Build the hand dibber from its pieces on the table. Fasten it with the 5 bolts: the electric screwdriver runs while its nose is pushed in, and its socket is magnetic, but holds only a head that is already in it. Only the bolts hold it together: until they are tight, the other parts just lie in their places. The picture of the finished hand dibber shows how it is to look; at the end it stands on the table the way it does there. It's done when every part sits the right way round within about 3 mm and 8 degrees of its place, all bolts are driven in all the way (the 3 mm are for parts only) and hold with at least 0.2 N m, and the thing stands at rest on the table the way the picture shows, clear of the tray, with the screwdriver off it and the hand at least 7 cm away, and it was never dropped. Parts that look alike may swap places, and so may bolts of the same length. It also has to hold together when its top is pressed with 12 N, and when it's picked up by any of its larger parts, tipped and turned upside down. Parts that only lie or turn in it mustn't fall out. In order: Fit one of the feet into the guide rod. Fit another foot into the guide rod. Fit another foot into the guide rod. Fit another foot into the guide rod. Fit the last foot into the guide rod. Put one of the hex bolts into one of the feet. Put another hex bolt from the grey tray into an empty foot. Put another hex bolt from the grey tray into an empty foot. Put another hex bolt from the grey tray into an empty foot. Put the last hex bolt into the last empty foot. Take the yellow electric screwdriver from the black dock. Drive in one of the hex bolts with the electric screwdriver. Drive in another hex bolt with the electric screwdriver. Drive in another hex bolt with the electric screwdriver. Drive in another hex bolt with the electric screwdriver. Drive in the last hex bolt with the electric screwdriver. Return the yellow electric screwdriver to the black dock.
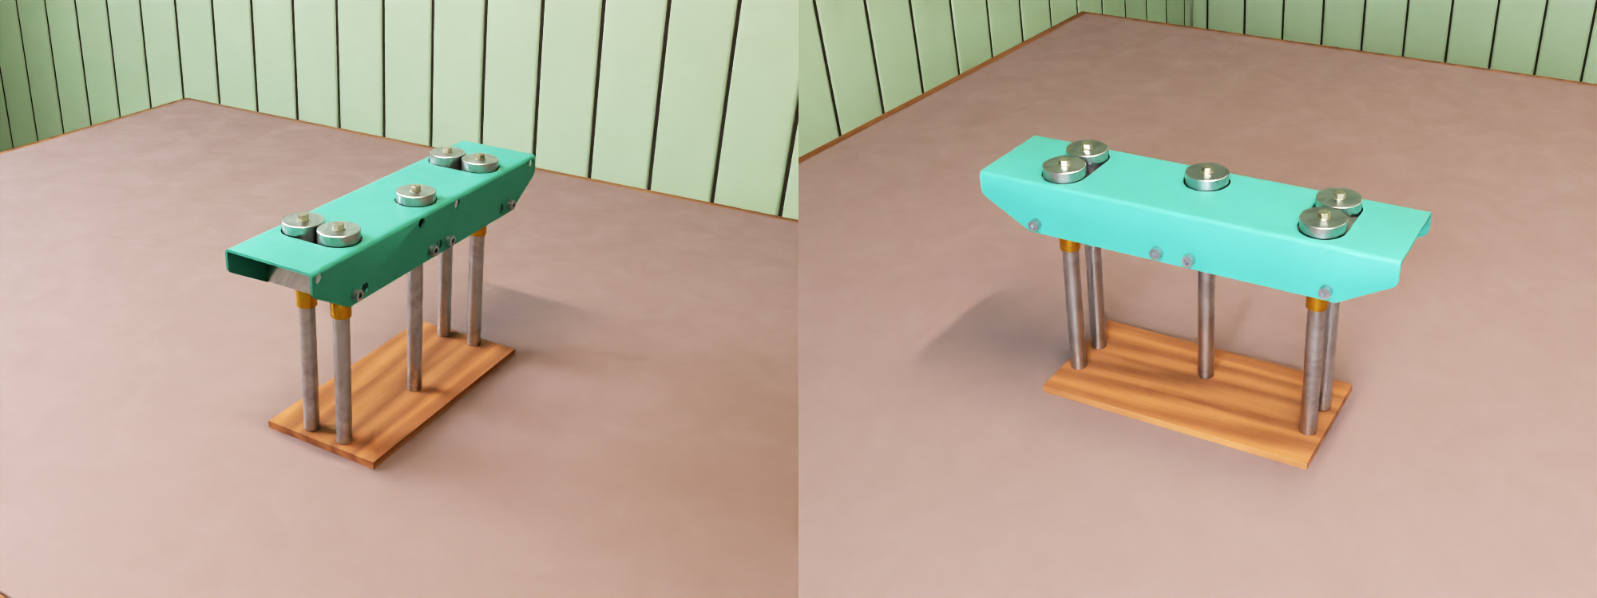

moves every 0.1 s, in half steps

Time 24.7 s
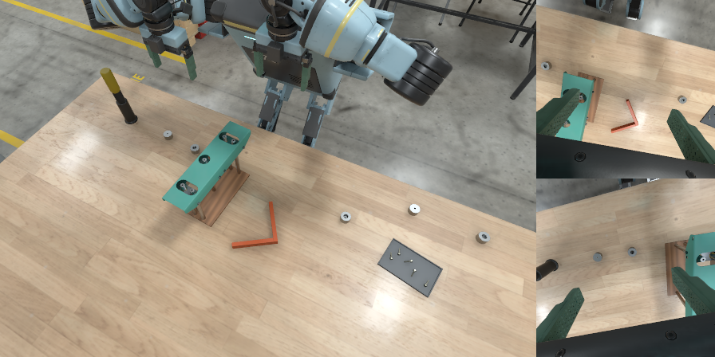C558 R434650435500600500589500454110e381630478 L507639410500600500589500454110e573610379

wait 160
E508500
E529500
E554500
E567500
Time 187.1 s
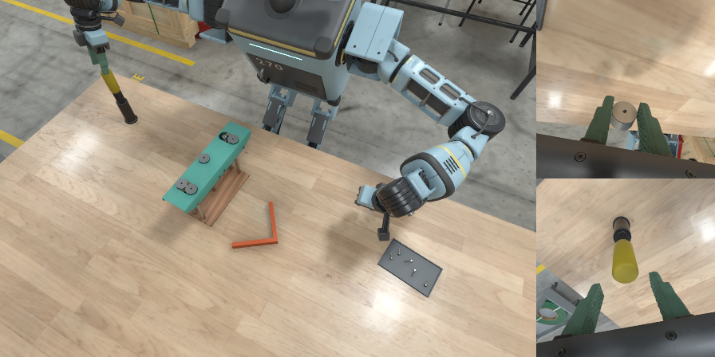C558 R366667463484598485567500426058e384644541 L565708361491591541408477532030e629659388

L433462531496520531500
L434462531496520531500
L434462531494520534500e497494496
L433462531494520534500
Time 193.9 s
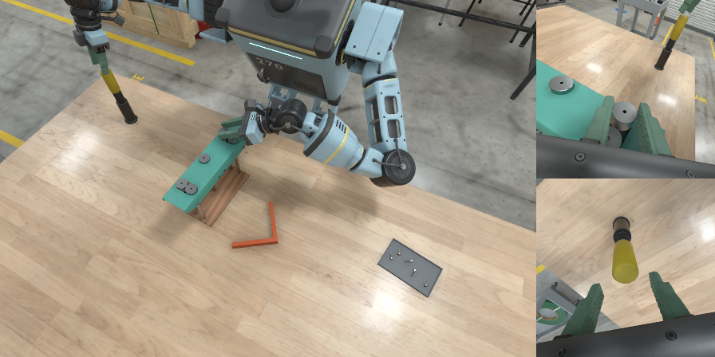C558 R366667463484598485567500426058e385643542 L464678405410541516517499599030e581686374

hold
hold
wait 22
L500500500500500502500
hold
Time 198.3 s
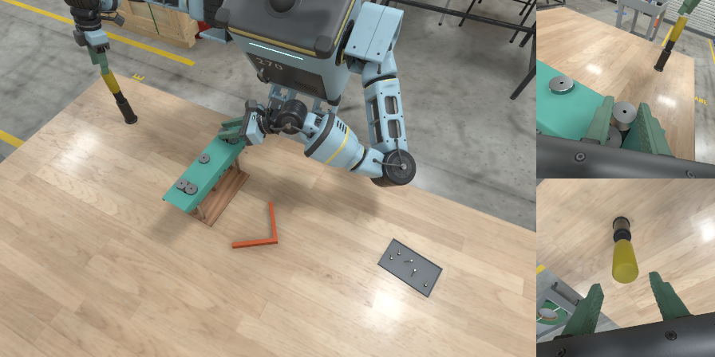C558 R366667463484598485567500426058e385643542 L464678405410540516517499599030e581686375

hold
L500494500
hold
L500494500
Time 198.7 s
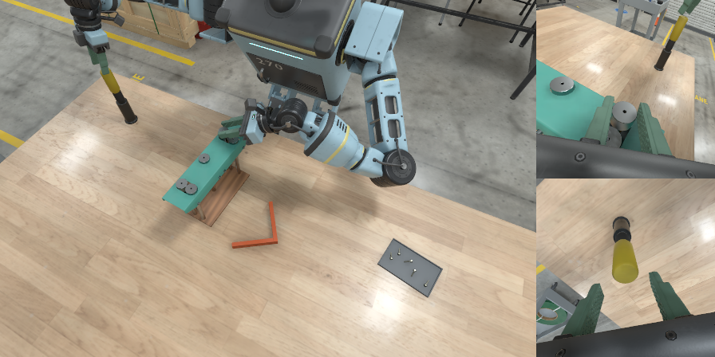C558 R366667463484598485567500426058e385643542 L464677405410541516517499599030e581685374

hold
hold
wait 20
L500502500
L500504500502500502500
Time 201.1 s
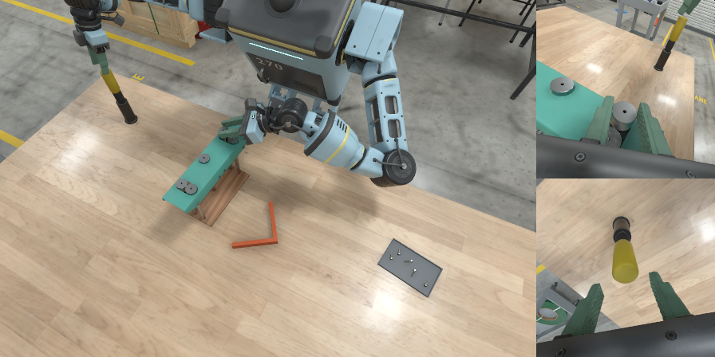C558 R366667463484598485567500426058e385643542 L464677405410540516517499599030e581685374

L500504498
L500504498
L500504500
hold
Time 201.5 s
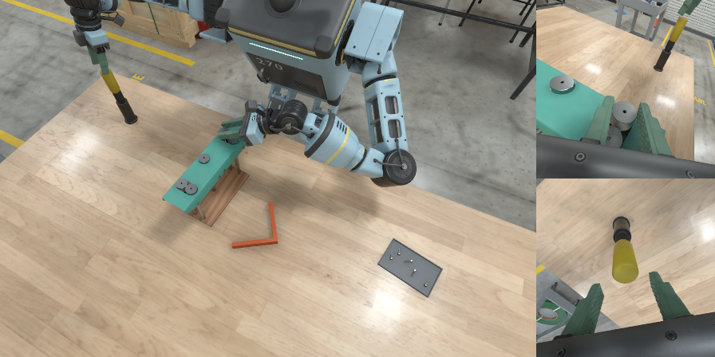C558 R366667463484598485567500426058e385643542 L464678405410540516517498599030e582686374

hold
L498502500
L498502498
L500502498
L502502498
hold
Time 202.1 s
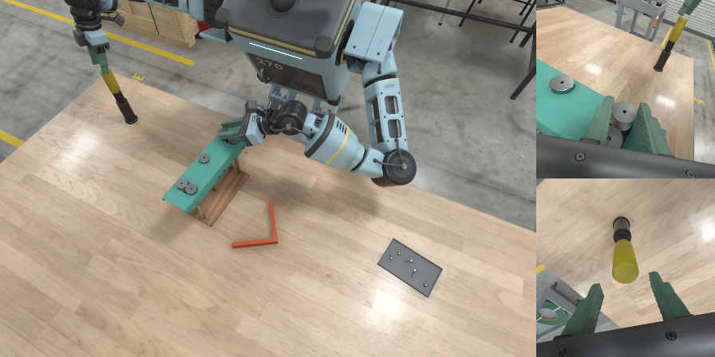C558 R366667463484598485567500426058e385643542 L464678405409539516517498599030e582686375

hold
L500502500
L498500500
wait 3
L500502500
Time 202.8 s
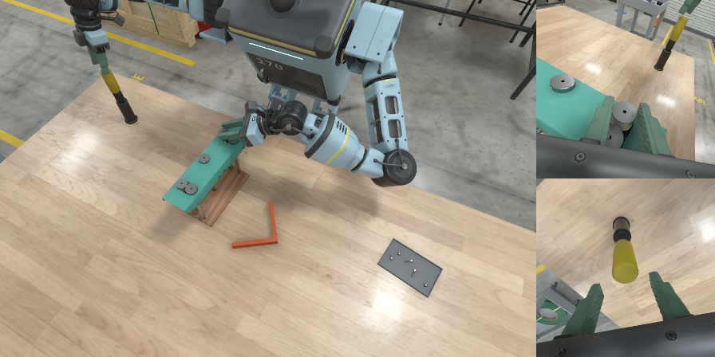C558 R366667463484598485567500426058e385643542 L464678404410540516517498599030e582686375

Le503492495
L500504500
L500502500e503484493
L500504500
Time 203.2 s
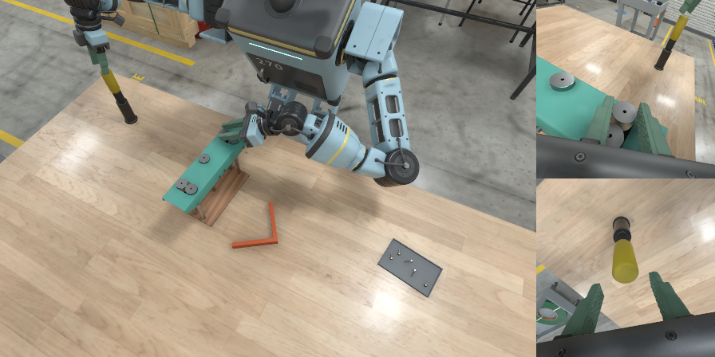C558 R366667463484598485567500426058e384644542 L464679404410540516517498599030e583684374

L500504500
L498506502
L498506500
L498506500
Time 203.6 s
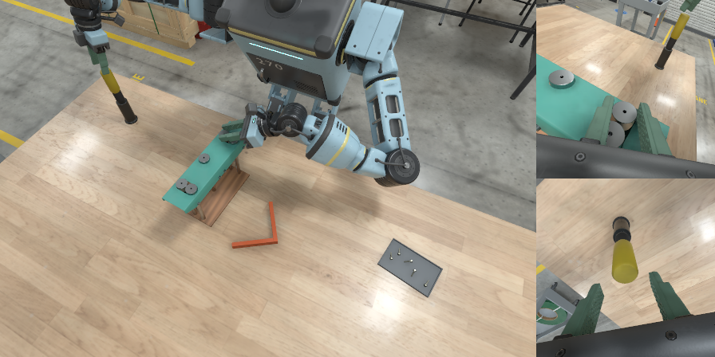C558 R366667463484598485567500426058e385643541 L464680405410540516517498599030e583684374

L500506500500500500500
hold
hold
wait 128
L498504500500500498514
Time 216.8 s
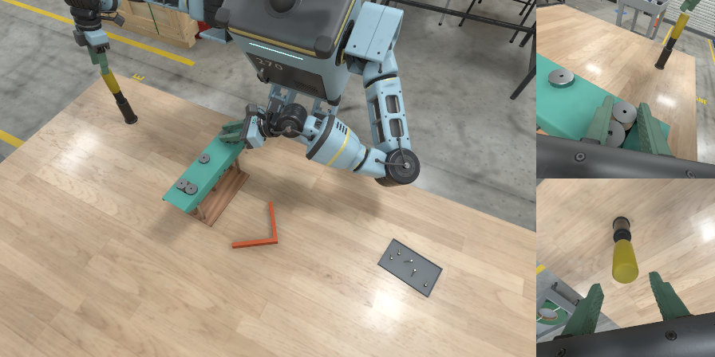C558 R366667463484598485567500426058e384643542 L464681405410540516517499599030e583684374

L498504500500500498510
hold
L500502500
L502496500
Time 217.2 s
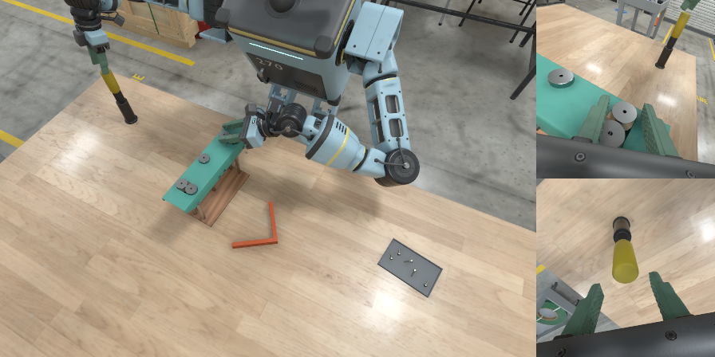C558 R366667463484598485567500426058e384643542 L464681405410540516517499599040e583684374

L502484500
L512476490504498497500
L537482471509496492500
L560492452514492485500
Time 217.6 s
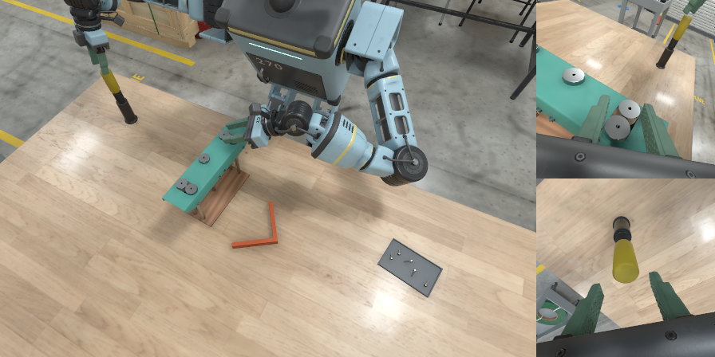C558 R366667463484598485567500426058e385644542 L469677400411543515514494599040e586680372

L571504442518490478500
L574514437522486476500
L573520435522484476500
L574522437522484474500
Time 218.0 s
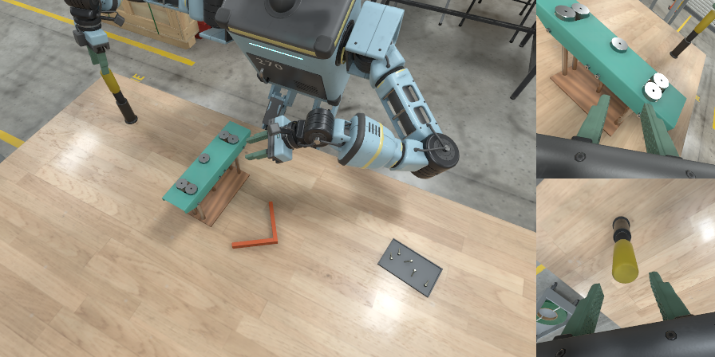C558 R366667463484598485567500426058e385644542 L485680387418556514501477597040e603671374

L574524437522482474500
L574524439520482474496
L576526441518480474500
L580526440518480474496
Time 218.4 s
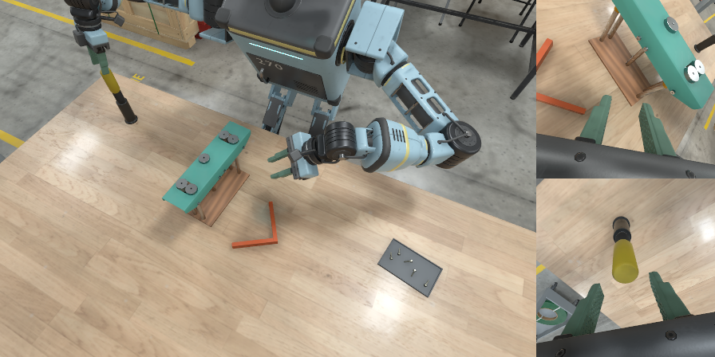C558 R366667463484598485567500426058e385644542 L502686374428569512482464592032e614665378

L581526442518478474500
L581526442518478474497
L581528442516478475500e532474518
L581526442514476475496
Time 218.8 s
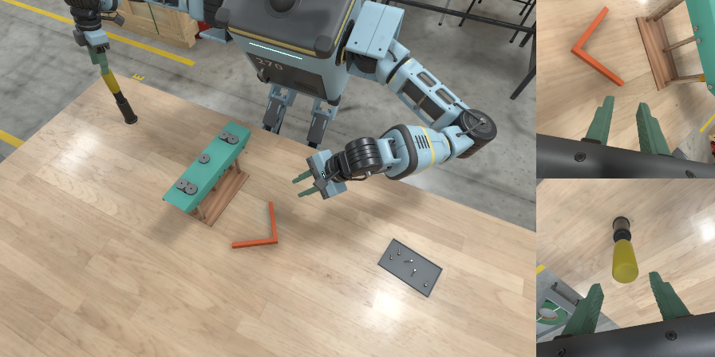C558 R366667463484598485567500426058e385643542 L519691362440579511460459582025e623660382

L581526444514474475500
L582526446514474475496
L582526448512474475500
L584526448510474476497
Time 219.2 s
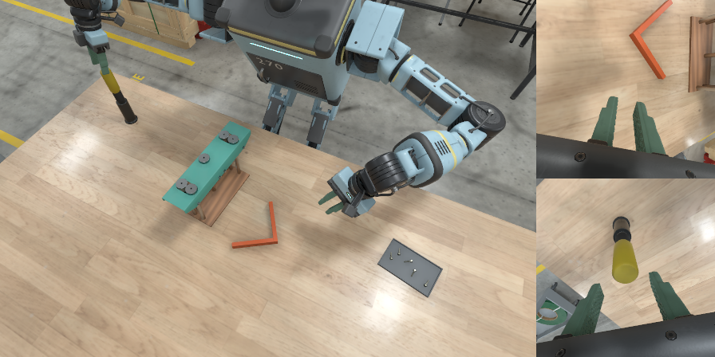C558 R366667463484598485567500426058e385643542 L537697350453588508438461568018e627657386

L586526447510474476500
L588526447508472476500
L586526449508472476500
L584528450505472475500
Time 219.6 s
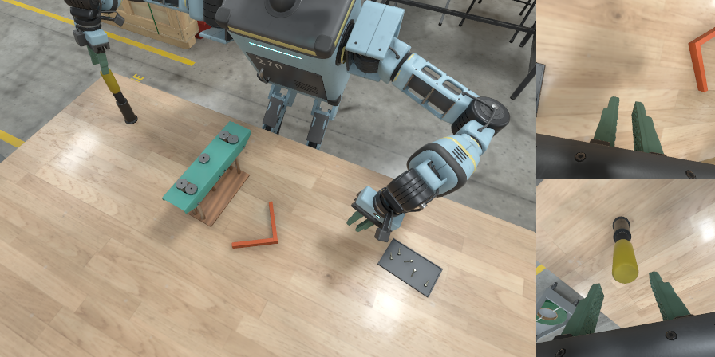C558 R366667463484598485567500426058e385643542 L556702339467594506420469551018e630655388

L581530452503472475500e502492500
L581534454504470477500
L583536454502470477500
L580544459502472479500
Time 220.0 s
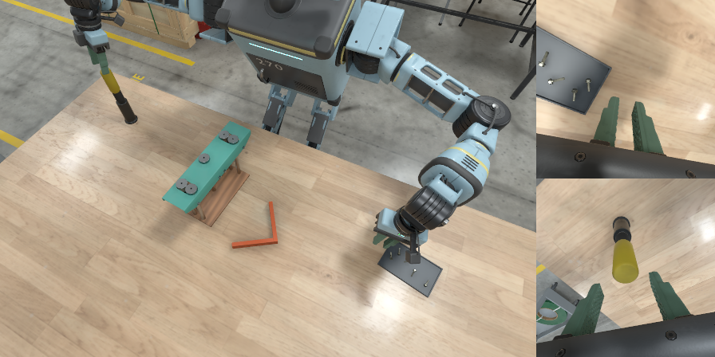C558 R366667463484598485567500426058e384644541 L573710329483598503407483531018e630655388

L568550463501476482500
L550548472500484488500
L524540485499494494500
L507526495
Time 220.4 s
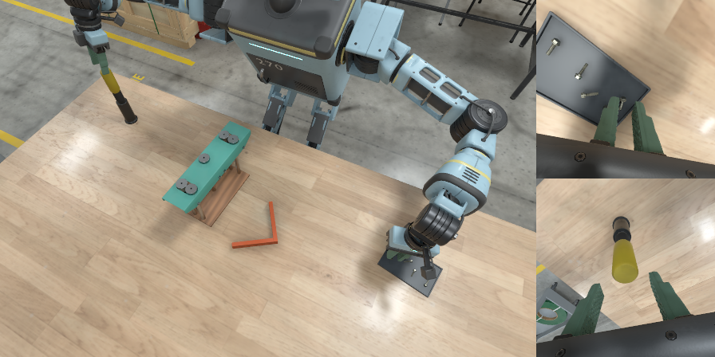C558 R366667463484598485567500426058e384644541 L582719324490599502403490522018e629657388

L500512500
hold
L500500500
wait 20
L500502500
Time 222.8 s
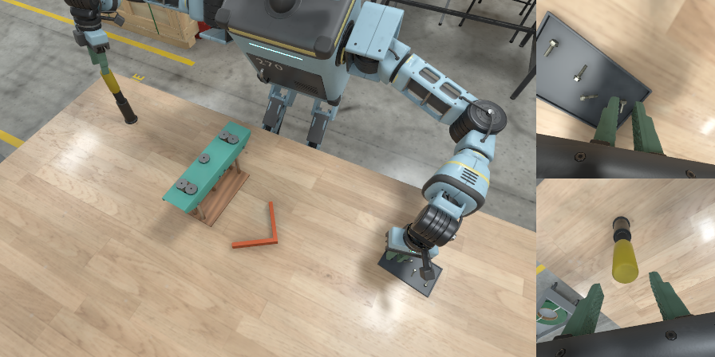C558 R366667463484598485567500426058e384644541 L582720324490599502403490522018e629658388

L500506500
L500512502500498500500
L500518502
L500522502500498500500
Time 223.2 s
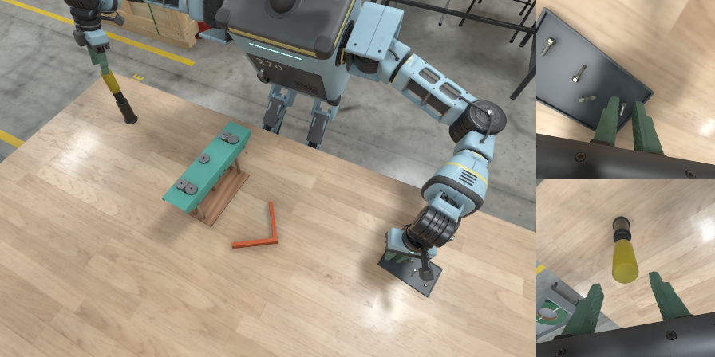C558 R366667463484598485567500426058e384644541 L582722325490599502403490521018e629658388

L498520500
L498514500
hold
L500502500
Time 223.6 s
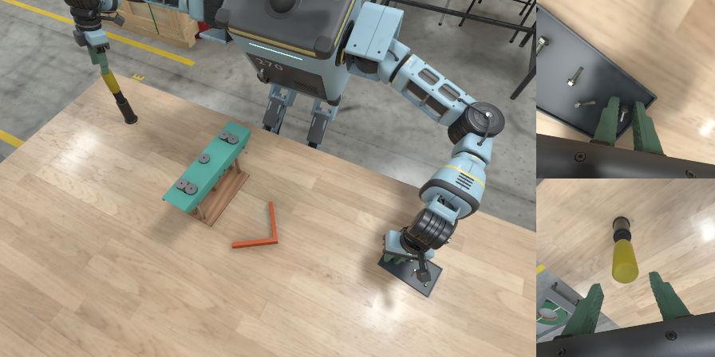C558 R366667463484598485567500426058e384644541 L582725325490599502403490521018e629659388

L500500500500500500482
hold
hold
hold
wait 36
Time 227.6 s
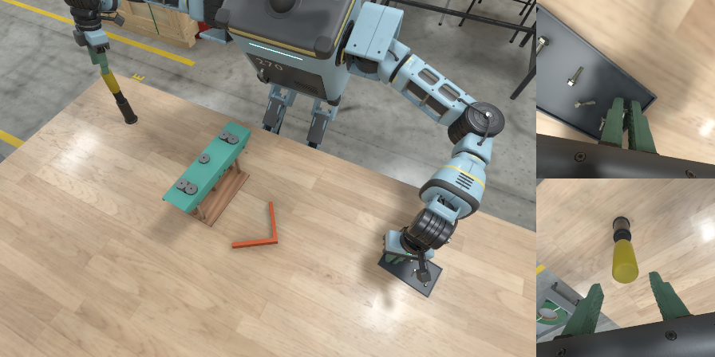C558 R366667463484598485567500426058e384644541 L582725325490599502403490521008e629659388

L500492498
L498478498
L478460500499500504500
L452448503500500510500
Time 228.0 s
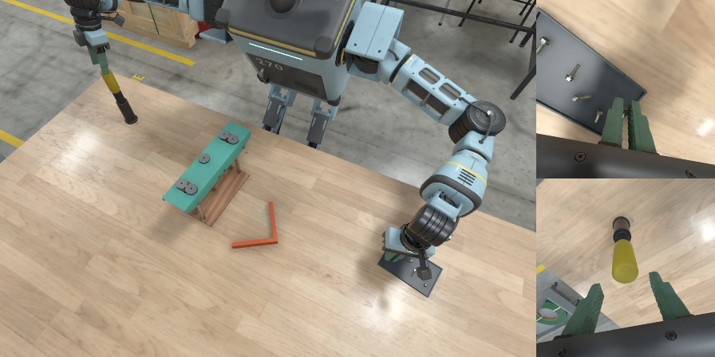C558 R366667463484598485567500426058e384644541 L579719325488599501403488521008e629658387

L425444504499500518500
L405448503498500525500
L396454507495500527500e483498485
L390458512493502528500
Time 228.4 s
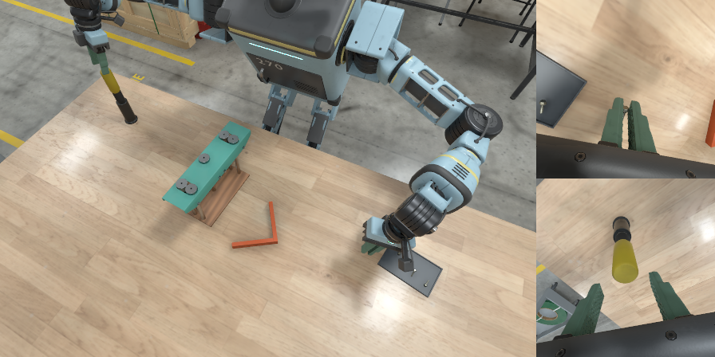C558 R366667463484598485567500426058e384643542 L558708326471596499407471521008e626658385

L391460514489504528500
L393462516485506527500
L394460522483508528500
L395462528480510526500
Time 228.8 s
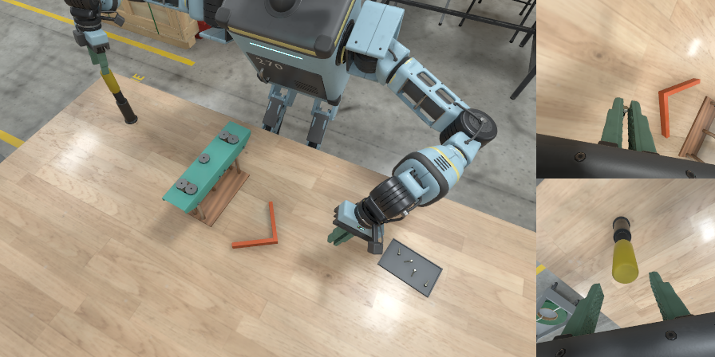C558 R366667463484598485567500426058e385643542 L535700330452587491415457530008e623660382

L396462534478512526500e488506490
L397462539476514525500
L405464546474518523500
L414466551473520521500
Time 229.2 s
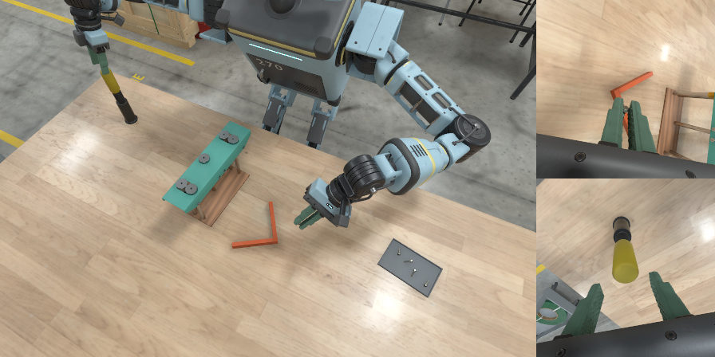C558 R366667463484598485567500426058e384644541 L514692339436575482428450548008e619662380

L424468553475520519500
L429466558475522519500
L436468561475524519500
L441470564475526519500
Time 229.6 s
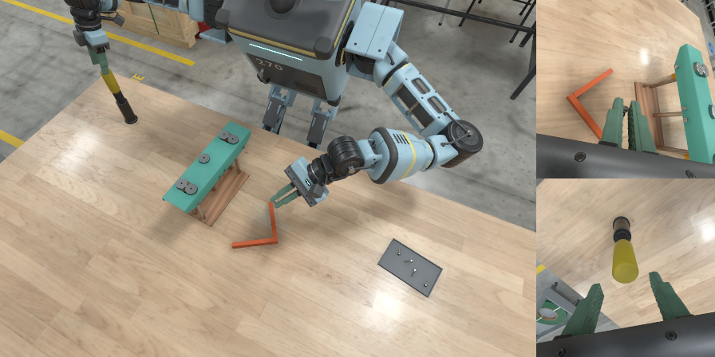C558 R366667463484598485567500426058e384644541 L499685351424562481445452568008e616665378

L445472565477526517500
L449476562477524517500
L451476562477526517500e483510495
L454476561477526517500
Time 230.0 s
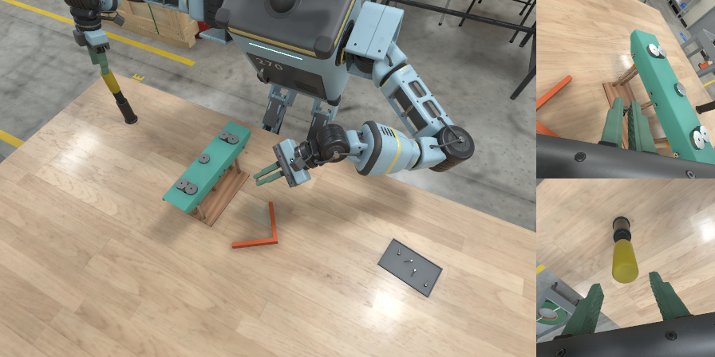C558 R366667463484598485567500426058e384644541 L488679365414549487465461585008e612668377

L456476561479526518500
L459478563481526518500
L461476566479528518500
L464478568479528518500
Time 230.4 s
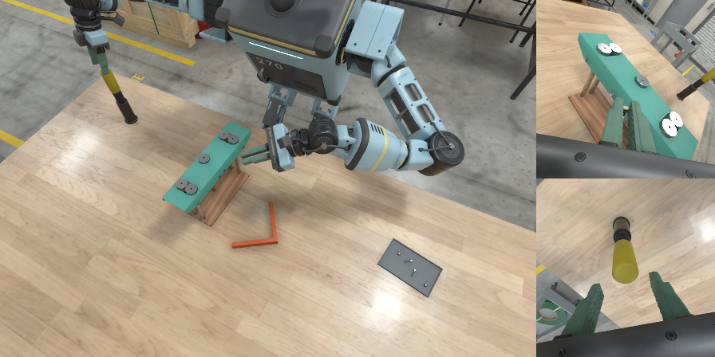C558 R366667463484598485567500426058e385643542 L480675379407536498487472595008e607672376

L464480568479526520500
L462480568481526520500
L464482568481526520500
L464482568482526522500
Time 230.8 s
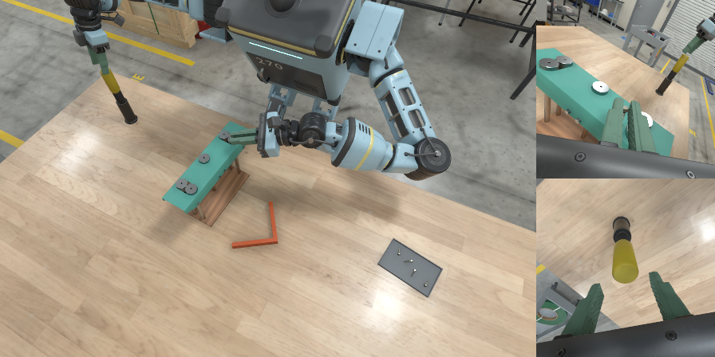C558 R366667463484598485567500426058e385643542 L472671393403523512509486599008e600676374

L461492566485524519500e459504485
L459504563488518514500e452500484
L470516544492512510500e466500490
L488524521e489498496
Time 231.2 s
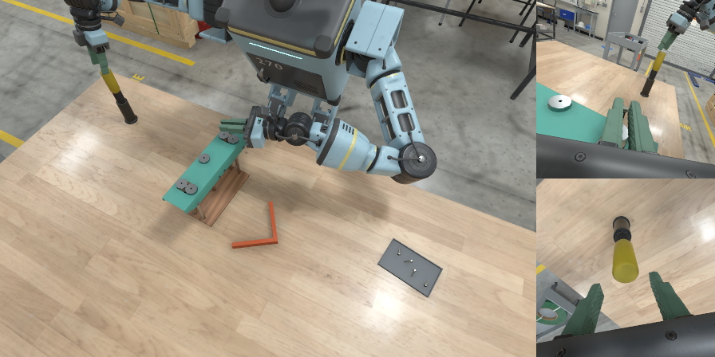C558 R366667463484598485567500426058e385643542 L464672405404515522522495597008e591677372

L499522504
L502510500
hold
hold
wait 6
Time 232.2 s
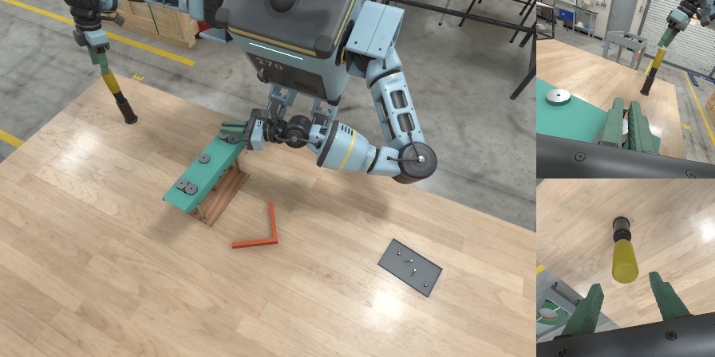C558 R366667463484598485567500426058e385643542 L465674405404515522522495597008e591677372

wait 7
L500504500e500496498
L500510500
L500510500e500496498
L498508500
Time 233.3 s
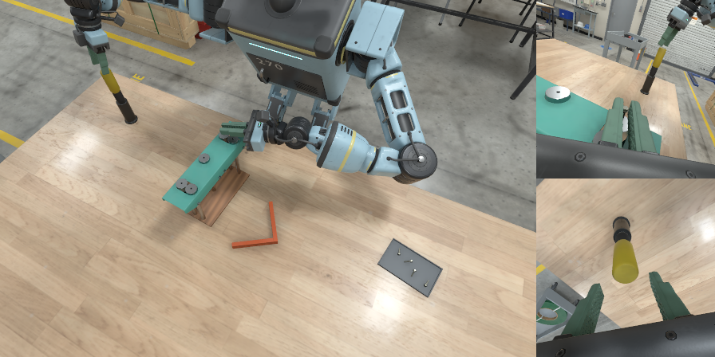C558 R366667463484598485567500426058e384644541 L464676405404515522522495597008e591676372

L498506498
L500504498e500492498
L502504498
L504504497
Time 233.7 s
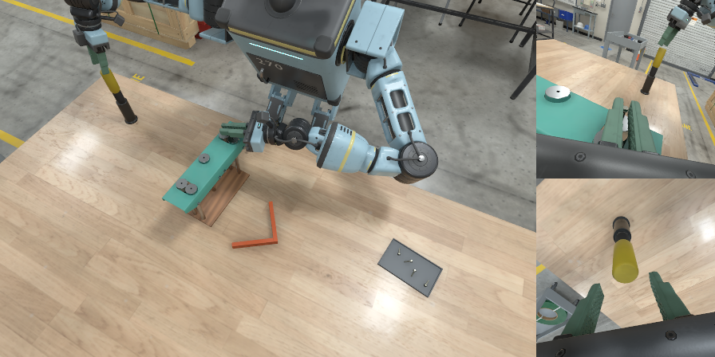C558 R366667463484598485567500426058e384644542 L464676405404514523522495597008e591675371

L504504499
L502504502
L498504502
L496506501
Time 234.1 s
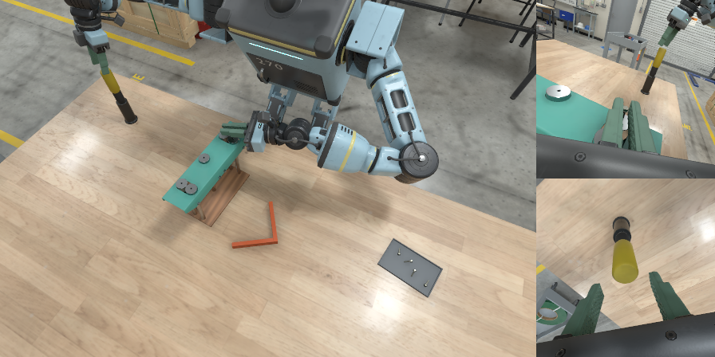C558 R366667463484598485567500426058e384644541 L465676405404514522522495597008e592676371

L498506498
L498506498
L498508498
L498510498
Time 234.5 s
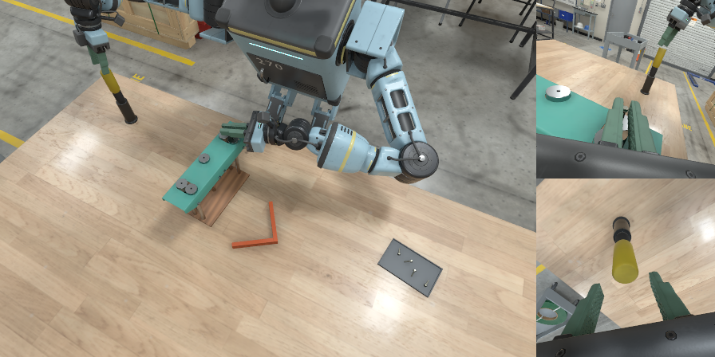C558 R366667463484598485567500426058e384644542 L465676405404514523522495597008e592675371

L498512500
L498514500
L498500500500500500500
L498502500501500496500
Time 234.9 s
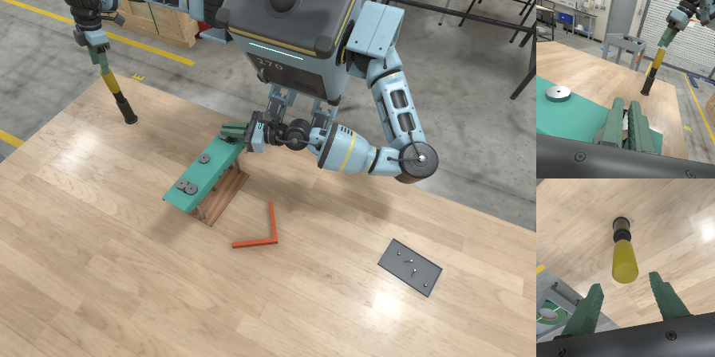C558 R366667463484598485567500426058e384644542 L465676405403513522522495597008e592676372

hold
hold
hold
L500502500500500500500
hold
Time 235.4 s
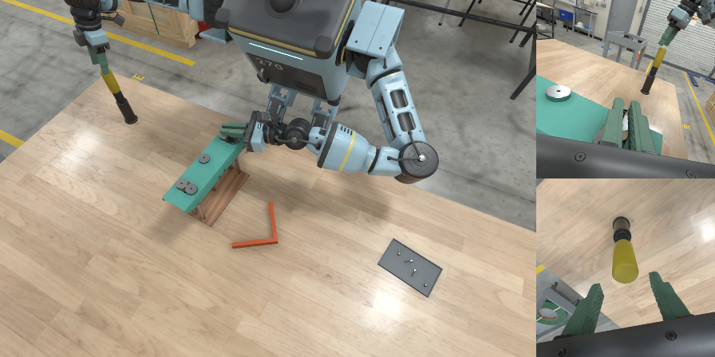C558 R366667463484598485567500426058e384644542 L464676405404514522522495597008e591675371

hold
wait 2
L498500500
L498498500500500498500
L500496500
